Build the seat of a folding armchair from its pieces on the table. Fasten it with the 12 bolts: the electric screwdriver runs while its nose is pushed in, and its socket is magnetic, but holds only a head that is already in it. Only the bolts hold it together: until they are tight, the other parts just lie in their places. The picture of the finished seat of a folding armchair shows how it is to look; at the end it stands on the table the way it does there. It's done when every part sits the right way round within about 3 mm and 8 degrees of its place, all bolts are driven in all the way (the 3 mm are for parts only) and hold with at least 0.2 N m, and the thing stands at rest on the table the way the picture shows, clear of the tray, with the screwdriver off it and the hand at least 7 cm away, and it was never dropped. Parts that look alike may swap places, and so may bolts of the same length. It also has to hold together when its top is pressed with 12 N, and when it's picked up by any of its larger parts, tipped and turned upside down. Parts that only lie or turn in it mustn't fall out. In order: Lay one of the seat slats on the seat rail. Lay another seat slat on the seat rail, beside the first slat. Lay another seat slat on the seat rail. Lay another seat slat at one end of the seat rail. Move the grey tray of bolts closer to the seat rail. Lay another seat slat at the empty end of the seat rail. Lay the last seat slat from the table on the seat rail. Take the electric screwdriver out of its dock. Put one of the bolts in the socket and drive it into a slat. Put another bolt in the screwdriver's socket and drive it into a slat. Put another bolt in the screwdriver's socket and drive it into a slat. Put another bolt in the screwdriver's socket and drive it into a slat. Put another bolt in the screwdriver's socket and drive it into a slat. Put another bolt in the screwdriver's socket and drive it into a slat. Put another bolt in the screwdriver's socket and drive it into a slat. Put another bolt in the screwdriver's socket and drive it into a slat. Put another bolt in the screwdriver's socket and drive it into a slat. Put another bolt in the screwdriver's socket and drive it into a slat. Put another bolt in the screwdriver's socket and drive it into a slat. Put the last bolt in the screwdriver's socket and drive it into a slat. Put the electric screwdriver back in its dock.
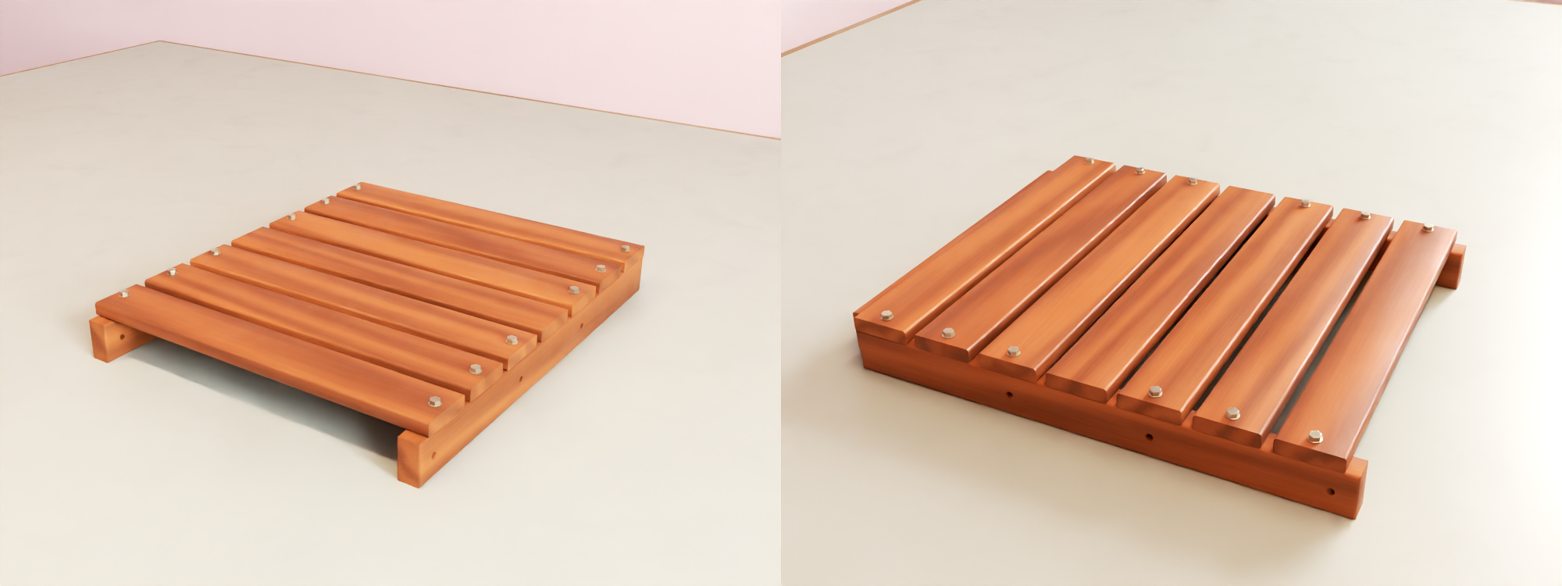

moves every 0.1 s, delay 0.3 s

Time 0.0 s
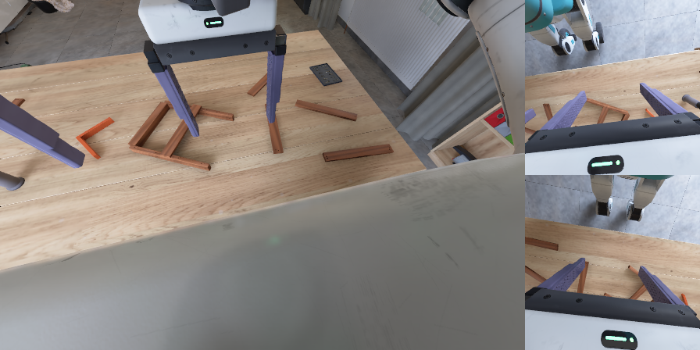C562 R488563310500600500403500478128e561514320 L416558284501600500403501477128e380488218 E486562

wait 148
R500499500 L500499500
R500493500 L500493500e500493500
R500485500e500485500 L500485500e500484500
R500480500e500479500 L500480500e500479500
R500480500e500479500 L500480500e500479500
R500484500 L500484500e500483500
R500492500 L500492500
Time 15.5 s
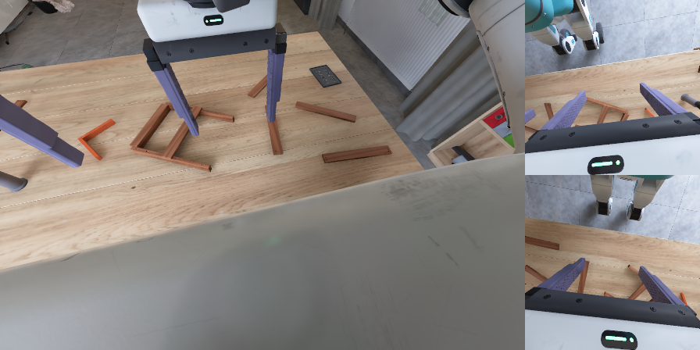C562 R488563310500600500403500478128e561514320 L416558284501600500403501477128e381488218 E486562

hold
hold
hold
hold
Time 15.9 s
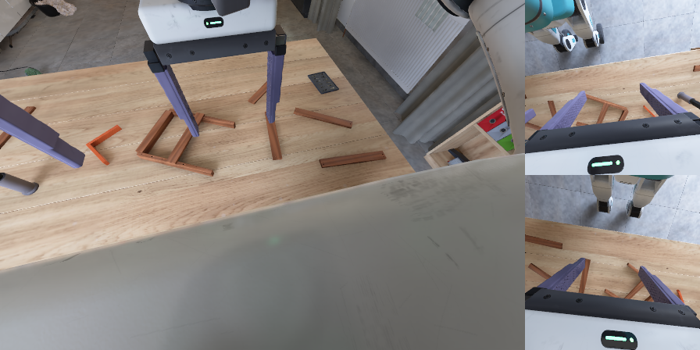C562 R488563310500600500403500478128e561514320 L416558284501600501403501477128e381488218 E486562

hold
E509492
E530473
E550455
E555451
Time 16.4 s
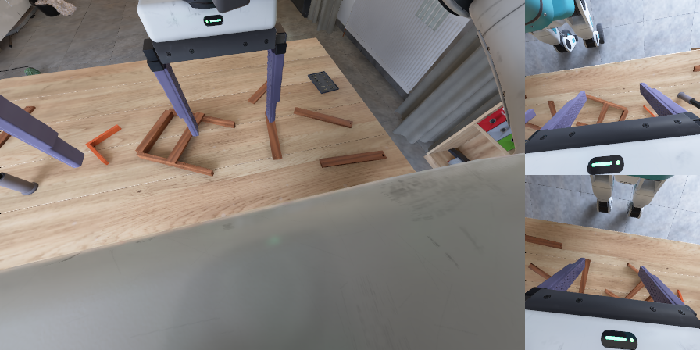C562 R488563310500600499403500478128e561514320 L416558284501600500403501477128e381488218 E486562

E539465
hold
hold
hold
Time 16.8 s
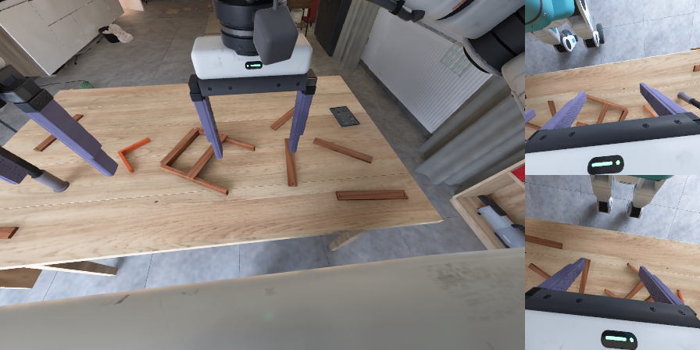C554 R501565309500600499400500494128e574516307 L425560296501600500400501494128e379490237 E496554

hold
hold
hold
hold
hold
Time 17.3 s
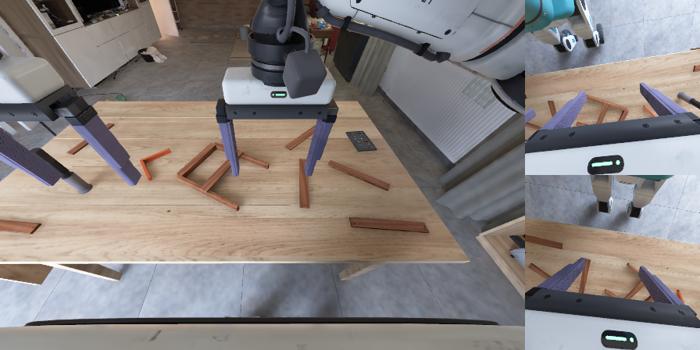C550 R506566308500600499400500501128e579517300 L430561300501600500400501501128e380491245 E500550

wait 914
L499500500500499500500
L498499500500497500500
L495499501501495499500
L492499501501492499500
L490498501501489499500e496502491
L488497501501487498500
L486497501502484498500
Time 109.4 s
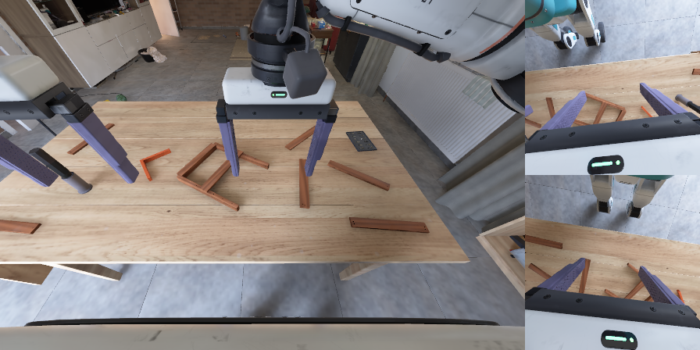C550 R506566308500600499400500501128e579517300 L429561300501600501400501497128e379492244 E500550

L484498501502481497500e493506485
L483499500501479496500
L483499500501477496500
L482501499501475495500e493513484
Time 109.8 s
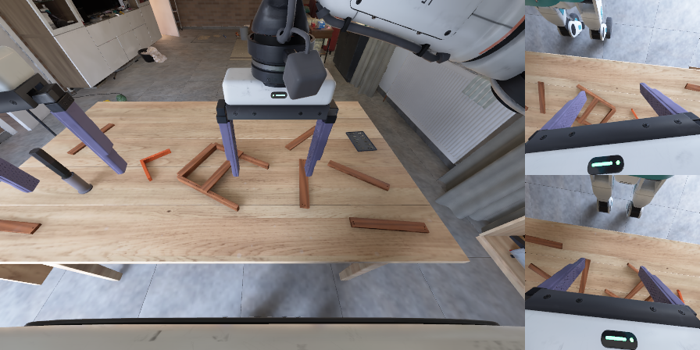C550 R506567308500600499400500501128e579517300 L423560301504600504404505472128e376495239 E500550

L482502499500474494500
L483503499499473493500
L485505499498472492500
L487507499498472491500
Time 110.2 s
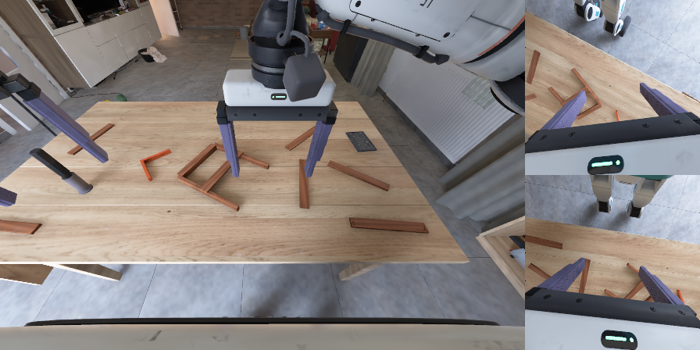C550 R506567308500600499400500501128e579517300 L415560300510599508421513440128e372500232 E500550

L490509500497472491500
L493510501495472490500e493522495
L496511503494473490500e493527500
L499513504493474490500e494527503
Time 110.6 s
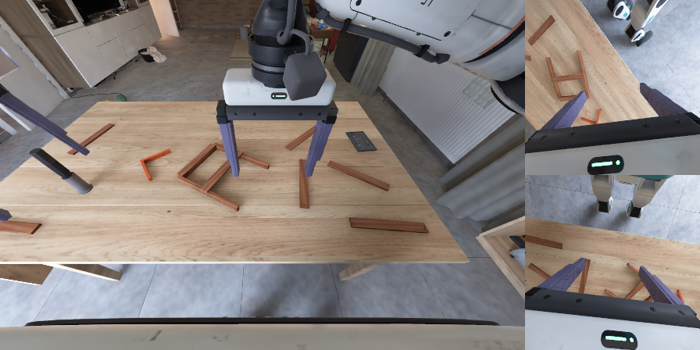C550 R506567308500600499400500501128e579517300 L409562300520597512456519412128e368511226 E500550

L503514504491475490500e494527506
L507513506491476490500e495526511
L511513508490477491500e497525514
L513512510489478493500
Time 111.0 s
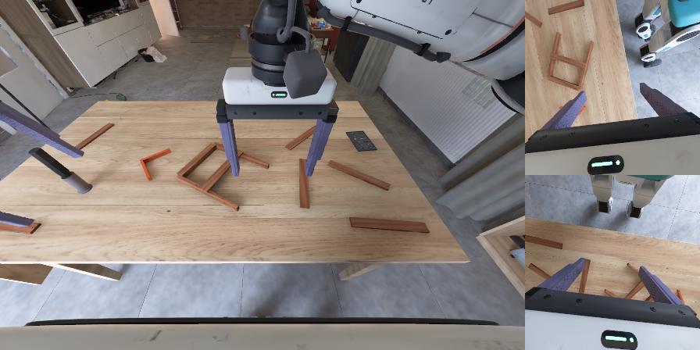C550 R506566308500600499400500501128e579517300 L408567302530595512499513401128e365521225 E500550

L515512510488479494500
L516509511488480495500e500515522
L517508511488481497500e502509523
Re500501500 L517507511488482499500e503504524
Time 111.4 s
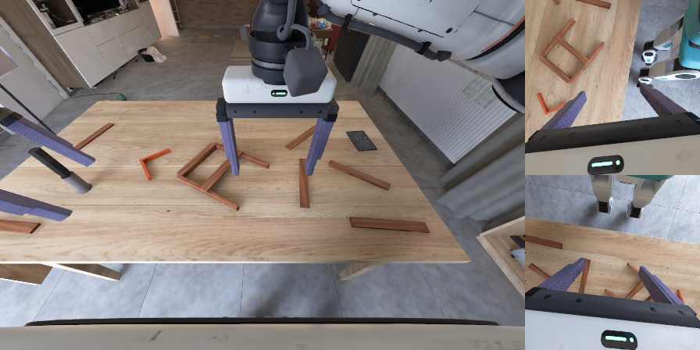C550 R506566308500600499400500501128e579517300 L413572305538592509534494406128e363532231 E500550

L517506511489483501500
L518499512488480503500e505496530
L517497513488480505500e507488530
Re500503499 L512500510490483506500e507489525
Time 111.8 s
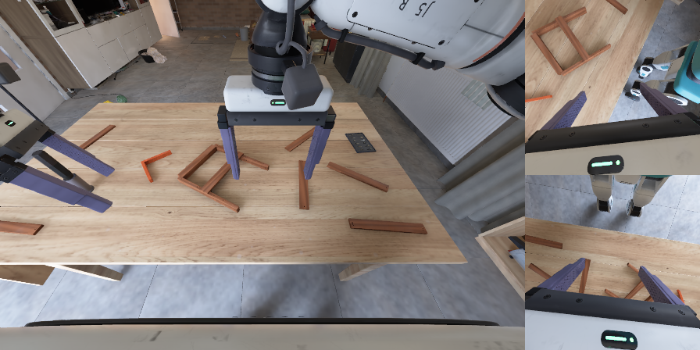C550 R506569309500600500400500501128e579518301 L419579309540591504554479418128e364540240 E500550

L508501509492484507500e506489521
Re499503498 L505497510494483508500e507486520
L504497508495484509500e507483517
L501496507496485509500e508485515
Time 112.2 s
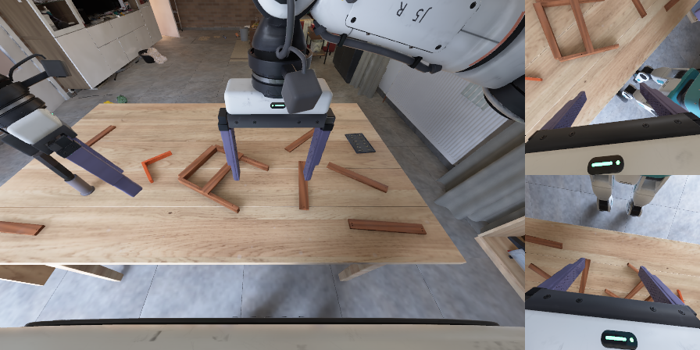C550 R506569308500600499400500501128e580518301 L426580315533594498577472443128e367538253 E500550

L500496507497486508500e508483512
L498496507498486508500e507484510
L497494506499487508500
L495495505499488508500e506485507
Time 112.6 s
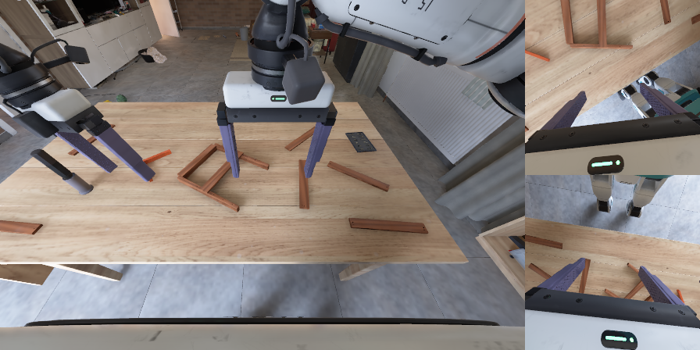C550 R506567308500600499400500501128e579517301 L427576318520598497592480466128e370529261 E500550

L494496505499489507500
L495494505500491506500e505486504
L496495503501492505500
L497496502501494504500
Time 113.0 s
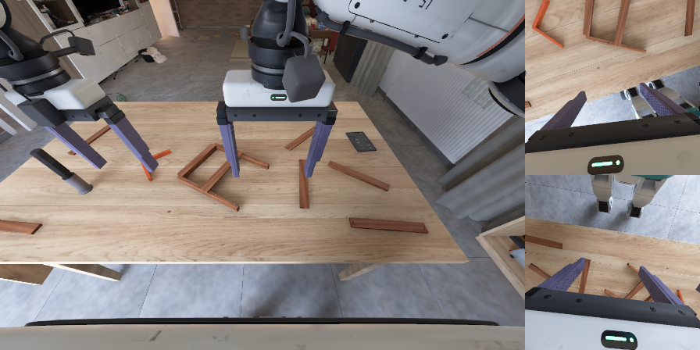C550 R506567308500600499400500501128e579518301 L426574321509600497598490484128e373523265 E500550

L497498502500496503500e503493501
L497498502500497502500
hold
hold
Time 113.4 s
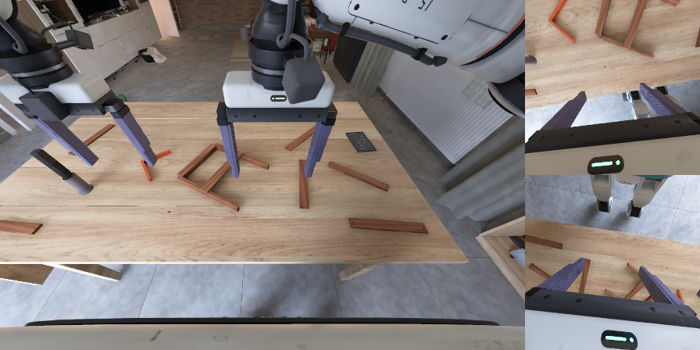C550 R506567308500600500400500501128e579518301 L424573322502600499600498496128e375519266 E500550

hold
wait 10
R505503500500502500496
R515509501500506500500e517496494
R525514502500511500491e527495490
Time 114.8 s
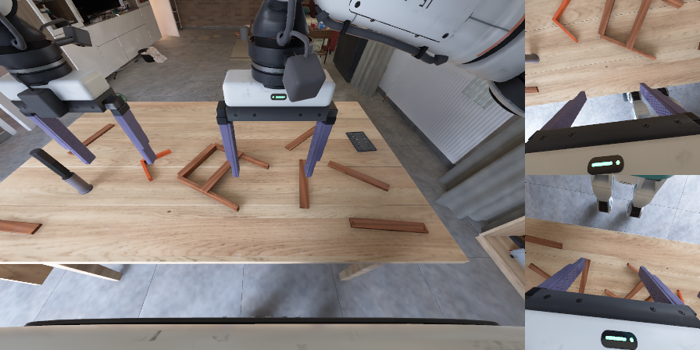C550 R506567308500600499400500501128e579518301 L423572323500600499600500499128e376517266 E500550

R530517502500514500500
R535520502500516500483
R540523503500518500500
R543525503500519500493
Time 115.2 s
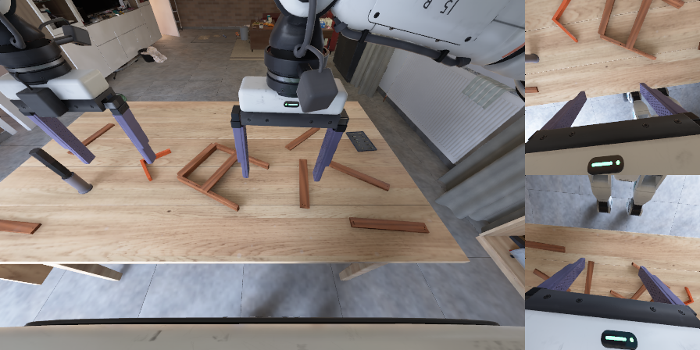C550 R512570309500600500401500511128e586516298 L423571323500600499600500499128e376517266 E500550

R544526503500520500500
R544527503499520500493e537513476
R544526503499520500500
R544525503500520499493
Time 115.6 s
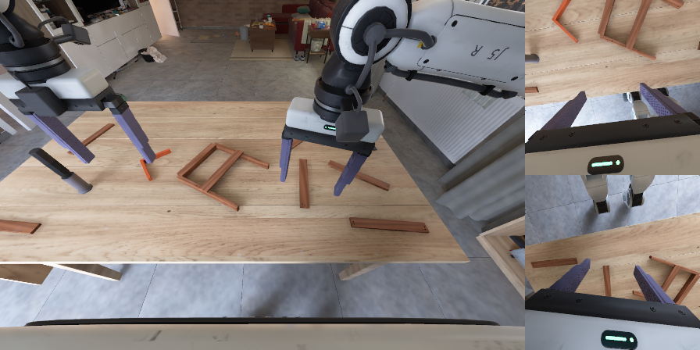C550 R527579310500600500406500533104e603522292 L423571323500600499600500499128e376517266 E500550

R544526503500520499500
R543527503500520499493
R543528504500520499500
R543527505500520500492
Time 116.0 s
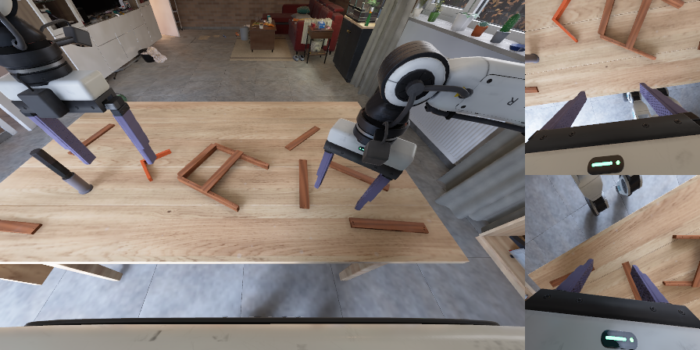C550 R549593312499600499423500564090e618530280 L423572323500600499600500499128e376517266 E500550

R544526505500520500500
R544525504501520499493
R545525503501520499500
R546525502500520500493
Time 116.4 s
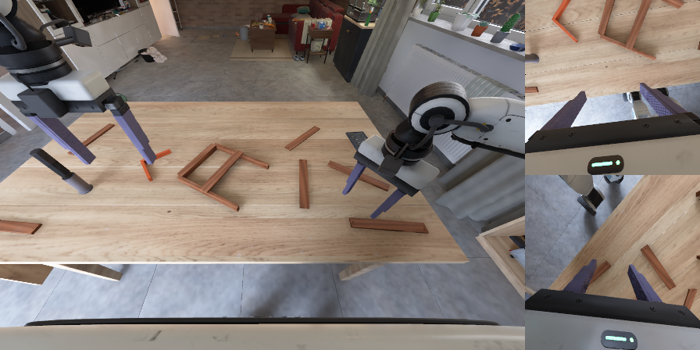C550 R569605313499600499447501585075e629536266 L423572323500600499600500499128e376517266 E500550

R545525503500520500500
R542524503500519499495
R536522503500517499500
R530519502501514500496
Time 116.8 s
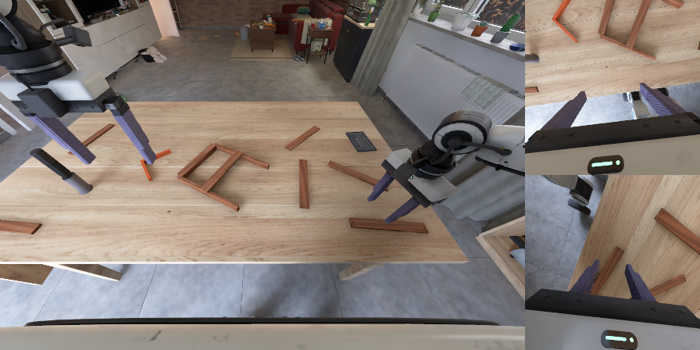C550 R589616315499600499476500597061e634539254 L423572323500600499600500499128e376517266 E500550

R526516502501512500500
R519511501500509499500
R508505501
hold
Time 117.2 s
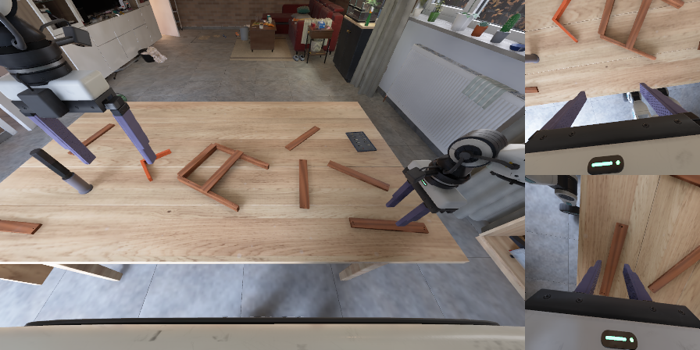C550 R606626316499600499502501600052e636541248 L423572323500600499600500499128e376517266 E500550

hold
hold
hold
hold
